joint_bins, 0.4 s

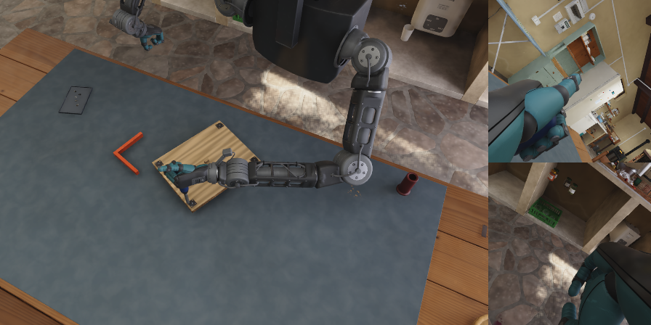R joints 16 123 -60 118 -75 79 -2, 150 -589 127, 0 0 -100, -100 -3 0, 3, tips 18 34 106, 19 60 108, 6 44 74, -10 40 66. L joints 39 23 -58 91 47 -2 87, 583 -111 237, 0 -100 5, -100 0 -4, 0, tips 65 -96 79, 22 -35 69, 5 -35 71, -11 -32 69. Torso joints 311. Base. Camera 940 442 1172, -44 -32 -84, -58 81 0

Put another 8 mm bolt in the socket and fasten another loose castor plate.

128 128 128 128 128 128 128 8 128 128 128 128 128 128 128 128 128 128 128 128 128 128 125 126 128 132 128 0 128 128 128 128 128 128 128 128 128 128 128 128 128 128 128 128
